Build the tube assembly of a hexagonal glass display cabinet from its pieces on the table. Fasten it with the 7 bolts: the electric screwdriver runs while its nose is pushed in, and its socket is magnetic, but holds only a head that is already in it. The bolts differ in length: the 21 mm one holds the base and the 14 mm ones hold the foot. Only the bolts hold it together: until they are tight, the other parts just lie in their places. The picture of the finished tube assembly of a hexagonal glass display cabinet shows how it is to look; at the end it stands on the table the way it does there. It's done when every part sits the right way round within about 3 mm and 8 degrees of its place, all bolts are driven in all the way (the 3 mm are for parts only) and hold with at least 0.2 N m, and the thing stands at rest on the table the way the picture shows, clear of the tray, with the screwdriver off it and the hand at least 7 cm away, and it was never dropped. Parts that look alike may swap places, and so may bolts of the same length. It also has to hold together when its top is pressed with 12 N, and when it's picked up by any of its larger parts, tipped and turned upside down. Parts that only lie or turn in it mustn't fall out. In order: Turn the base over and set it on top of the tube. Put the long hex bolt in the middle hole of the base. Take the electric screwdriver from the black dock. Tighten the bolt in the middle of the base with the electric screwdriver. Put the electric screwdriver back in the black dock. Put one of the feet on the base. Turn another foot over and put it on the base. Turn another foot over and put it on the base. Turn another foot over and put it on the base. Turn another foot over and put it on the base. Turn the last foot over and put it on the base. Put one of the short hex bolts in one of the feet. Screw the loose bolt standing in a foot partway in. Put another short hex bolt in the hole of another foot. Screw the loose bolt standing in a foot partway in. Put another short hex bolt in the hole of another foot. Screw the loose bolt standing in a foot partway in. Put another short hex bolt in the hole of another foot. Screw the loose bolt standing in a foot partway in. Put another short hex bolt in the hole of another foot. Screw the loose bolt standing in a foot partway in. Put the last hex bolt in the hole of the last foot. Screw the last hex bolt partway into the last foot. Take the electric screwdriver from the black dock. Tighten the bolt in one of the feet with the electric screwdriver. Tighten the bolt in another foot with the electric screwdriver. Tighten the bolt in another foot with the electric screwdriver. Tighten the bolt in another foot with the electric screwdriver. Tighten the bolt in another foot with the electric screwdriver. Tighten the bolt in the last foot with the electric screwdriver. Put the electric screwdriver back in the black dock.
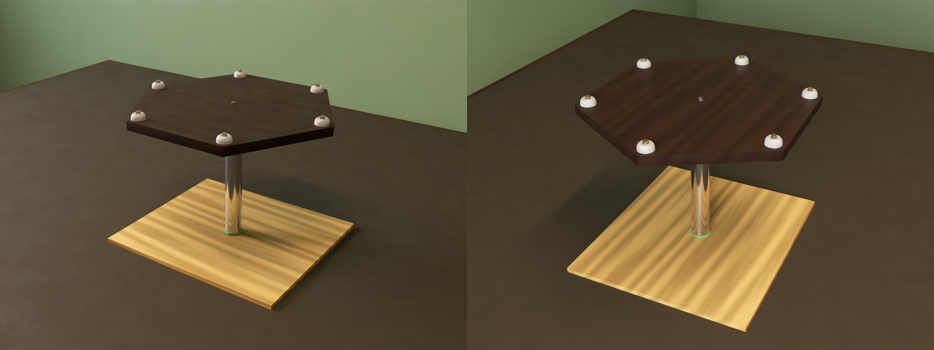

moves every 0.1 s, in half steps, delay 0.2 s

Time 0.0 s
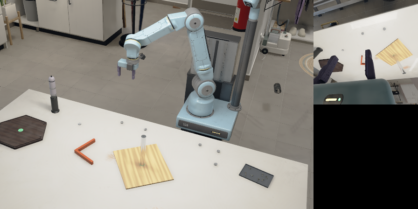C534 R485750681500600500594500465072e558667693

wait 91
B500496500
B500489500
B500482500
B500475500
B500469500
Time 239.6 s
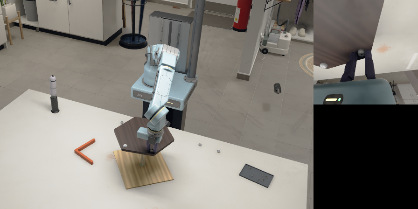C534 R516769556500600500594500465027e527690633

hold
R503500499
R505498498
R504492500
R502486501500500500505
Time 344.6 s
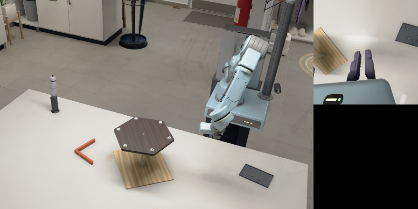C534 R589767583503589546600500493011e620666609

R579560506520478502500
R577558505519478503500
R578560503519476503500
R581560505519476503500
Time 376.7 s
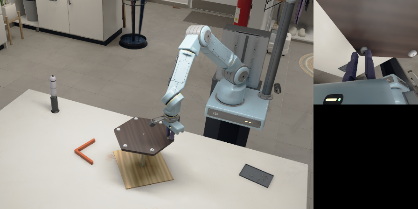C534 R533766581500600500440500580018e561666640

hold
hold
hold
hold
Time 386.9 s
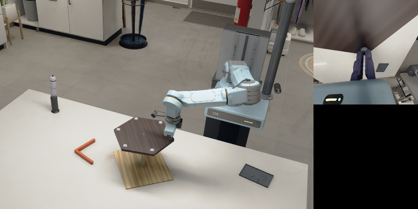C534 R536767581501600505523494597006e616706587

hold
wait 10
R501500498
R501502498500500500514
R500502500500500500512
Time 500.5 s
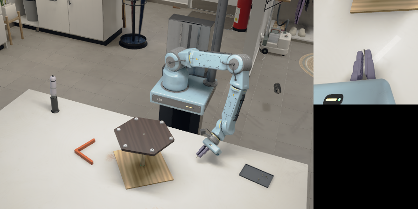C534 R570808598432557453444500583006e616702646

B500482500
B500491500
hold
hold
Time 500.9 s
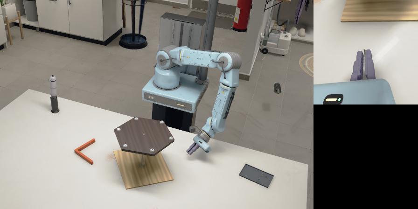C534 R560808602432557453444500583006e604702651

hold
hold
hold
hold
hold
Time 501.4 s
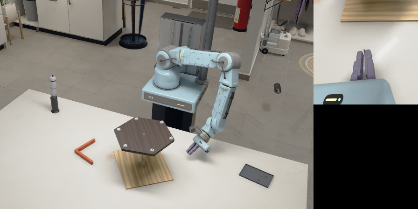C534 R561809602432557453444500583006e604702651

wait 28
R498494499501500498500
R496484495503502495500
R490466490507502492500
R484448484511504488500
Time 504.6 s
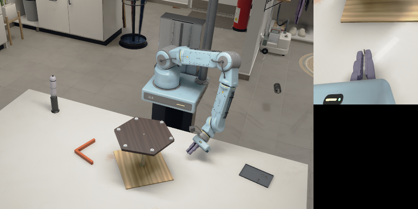C534 R560808602433558454444500583006e603702651

R478430481514506483500
R474418477517506477500
R473412474518508476500
R472414476517508477500
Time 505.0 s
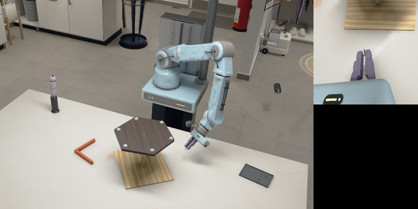C534 R557795598438568461446499584006e592687649

R473414474517506477500
R471412473518506476500
R470414472518508476500
R471420470518508476500
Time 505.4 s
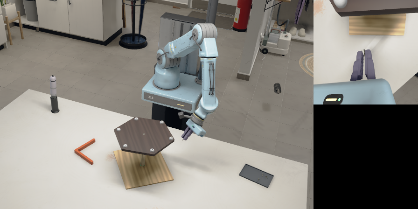C534 R551776593450582474450498587006e569667649

R464432465518508476500
R455448457516506475500
R446470448516506475500
R439488440515508476500
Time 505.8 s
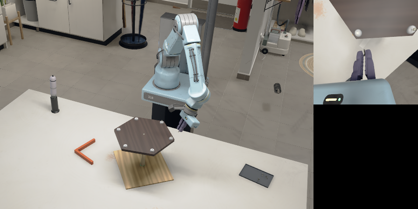C534 R543760586465593487454495589006e547658651

R434500433515508476500
R432504432516506475500
R431504433514506474500
R434504437513506475500
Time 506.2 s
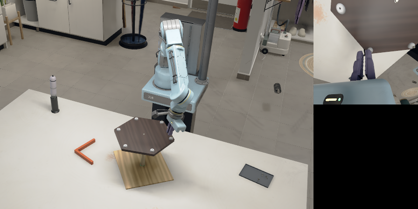C534 R530757573483598499458493591006e530663644

R445506445511506479500
R458510457509504484500
R471512473505502491500
R485512485503502495500
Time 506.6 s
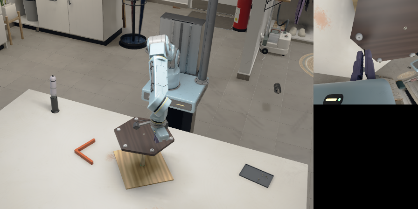C534 R517758560500600509461492592006e516679634

R496508495
R498504499
hold
hold
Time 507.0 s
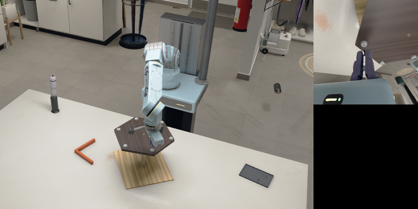C534 R514760558504599511462492592006e514686630

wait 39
R500502500
hold
R500504500
R500506500
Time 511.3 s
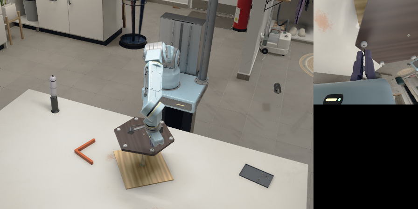C534 R514760558504599511462492592006e514686630

R500510500
R499510502
R499510502
R500508500
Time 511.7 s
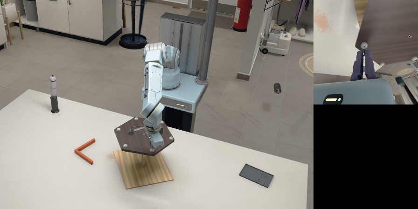C534 R514762558504599511462492592006e513687630

R500508500
R500506500
R500506500
R500506500
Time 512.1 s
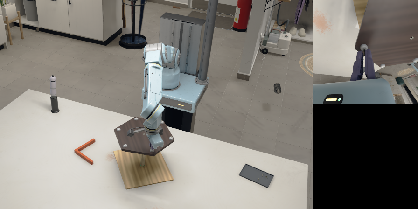C534 R514764558504599511462492592006e513687630

R500506500
R500506500
R500506500
R500500500
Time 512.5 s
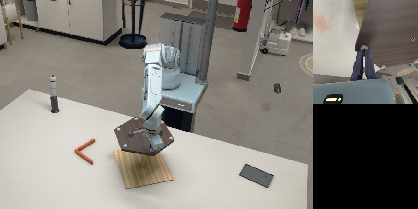C534 R514765558504599511462492592006e513688629

hold
hold
hold
hold
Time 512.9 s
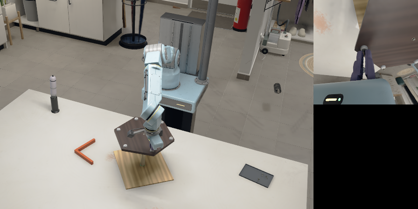C534 R514765558504599511462492592006e513688629

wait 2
R500500500499500497500
R500500500505500487500
R498500499511500476500
R496502498513500471500
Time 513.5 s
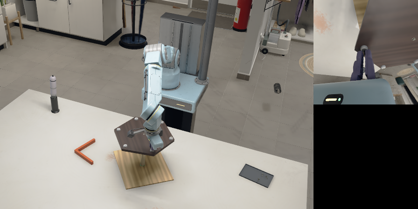C534 R514765558505599511461492592006e513688629

R498502499514500469500
R498502499515500467500
R498504499514500469500
R498504499510500482500
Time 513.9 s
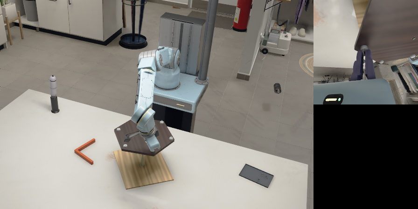C534 R514765558524595519460492591006e507697627

R500506500
R502506501
R499506502
hold
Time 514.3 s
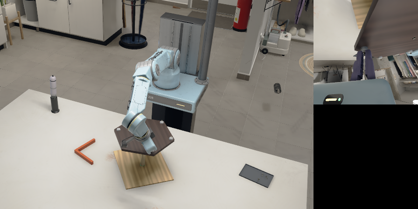C534 R513766557537589525458492591006e505707624

R500502500500500500500
hold
hold
hold
hold
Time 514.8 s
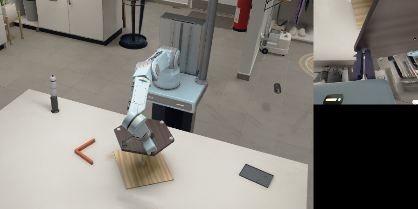C534 R513766557538589525458492591006e505707624

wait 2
R500502500500500500507
R500500500
R500500500500500500514
R499500502500500500512
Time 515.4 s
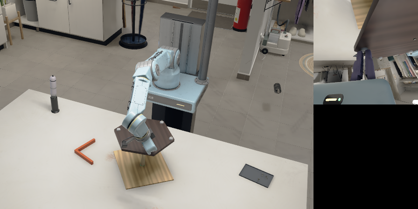C534 R513766557538589525458492591006e505707624

hold
hold
R500498500495500509500
R500496504484498521500
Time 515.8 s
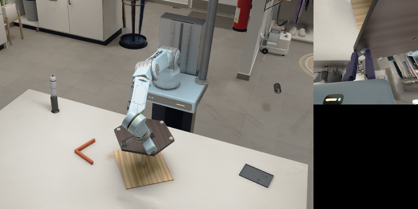C534 R513766558538589526458492591018e505706624

R502496508477498531500
R501496507475498534500
R503500504475498534500
R501500503475498534500
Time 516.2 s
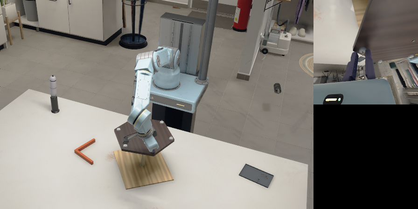C534 R513766559525595517459495591018e506695628

R499502502481490526500
R501502498492476511500
R497502496496458503500
R495498497500440500500
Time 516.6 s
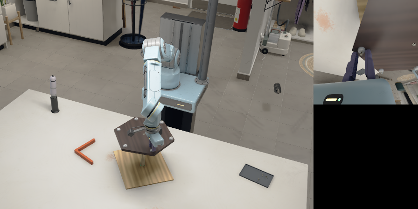C534 R514766559502600501456500590018e512682633

R495498497500438500500
R497502496500450500500
R499502497500468500500
hold
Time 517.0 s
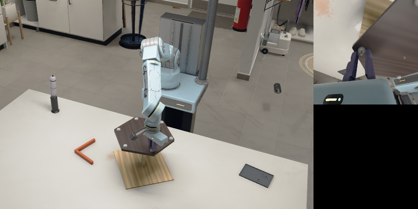C534 R513766559500600500425500566018e509682633

hold
R500500500500500500500
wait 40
R503500499
R504500497
R506500497
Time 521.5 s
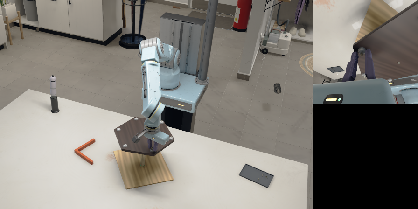C534 R513766558500600500416500555018e508683633

hold
hold
R500500500500500500482
hold
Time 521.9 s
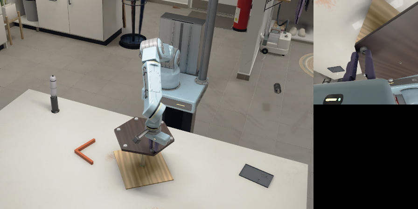C534 R514766558500600500416500555018e509683633

hold
hold
hold
hold
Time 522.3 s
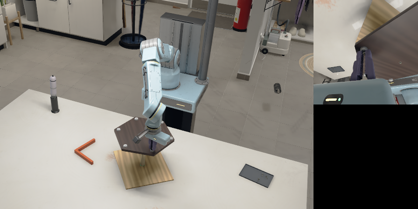C534 R514766558500600500416500555006e509683633

hold
hold
hold
hold
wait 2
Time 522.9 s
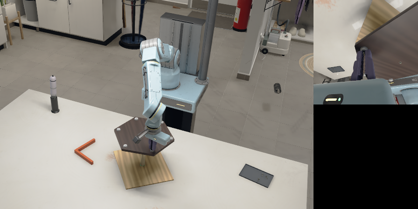C534 R514766558500600500416500555006e509683633

hold
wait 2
R500500496
R502498492
R503500490
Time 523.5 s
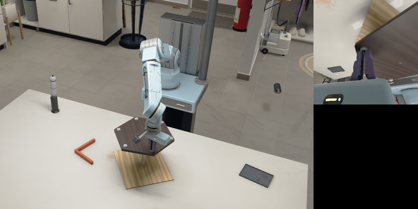C534 R514766558500600500416500555006e509683633

R505500491
R504502493
R502504496
R499506497
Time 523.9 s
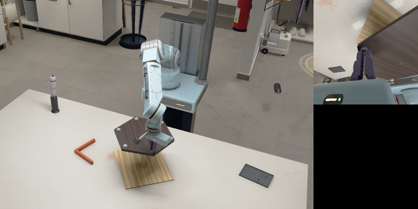C534 R514766556500600500416500555006e510685632

hold
R501504498
R503504499
hold
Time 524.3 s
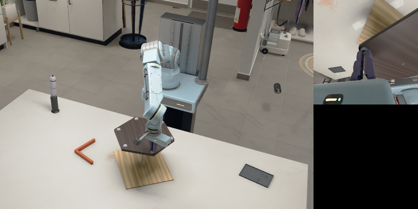C534 R514767555500600500416500555006e510686631

R501504503
hold
R496504503
R497504501
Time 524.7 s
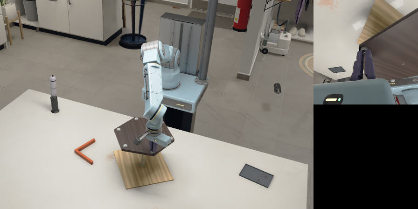C534 R515767555500600500416500555006e510685631

R501504498
hold
hold
hold
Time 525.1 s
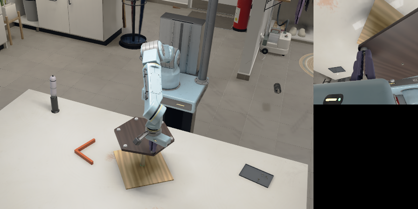C534 R514767556500600500416500555006e510686631

hold
R503504499
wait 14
R503504499502508501500
R503504499507530508500
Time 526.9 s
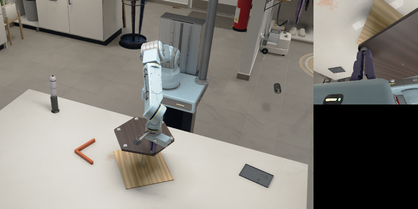C534 R514767556500600500416500555006e510686631

R503504499509556509500
R504504500506584506500
R504504500502600501500
R504504500500610500500
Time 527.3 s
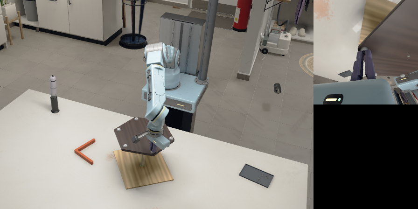C534 R514767556496600505436493577006e514687630

R504504500500610500500
R503504499502608501500
R503504499502608501500
R504504497499610502500
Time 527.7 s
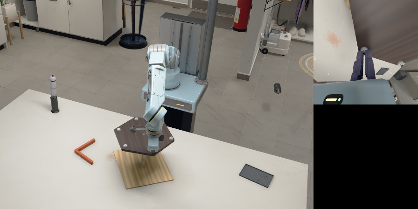C534 R515767556501600507511493599006e517687629

R504504497499610502500
R502504496502610501500
R502504496503608499500
R502504496500610500500
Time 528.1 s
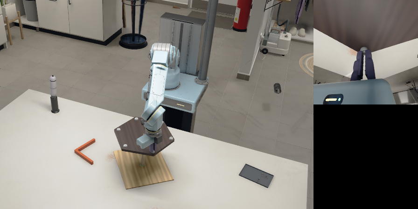C534 R516767556506600504580493559006e520686629

R500504496500610500500
R500504496500608500500
R499504497500608500500
R499504497500610500500
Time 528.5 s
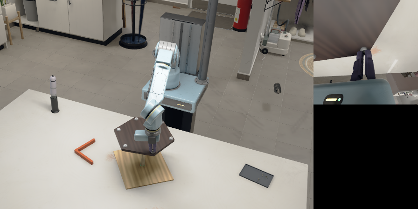C534 R516767555508600499598492482006e525684629

R497504496501610498500
R497504496501610498500e548508496
R496504498500610500500
R498504499502610501500
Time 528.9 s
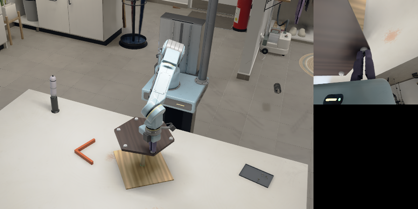C534 R515767554505600494554492416006e532683629

R498504499500610500500
R497504501500608500500
R497504501500608500500
R497504501500612500500
